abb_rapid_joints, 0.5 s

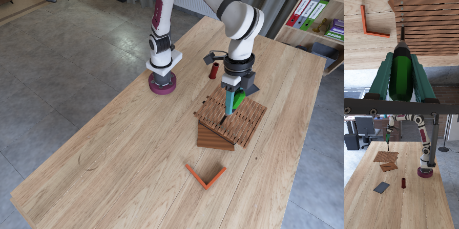R joints 23 13 87 -16 74 -35, 419 -161 319, 29 -5 -96, 18 98 0, 31. Camera 410 -489 725, -28 41 -87, 82 57 0
MoveAbsJ [23.1,13.4,87.4,-16.2,73.8,-35.1], vmax, fine, tool0;
g_MoveTo 30.7;

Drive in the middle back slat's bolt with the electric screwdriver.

MoveAbsJ [23.2,13.2,89.7,-15.2,71.4,-34.5], vmax, fine, tool0;
g_MoveTo 0.2;
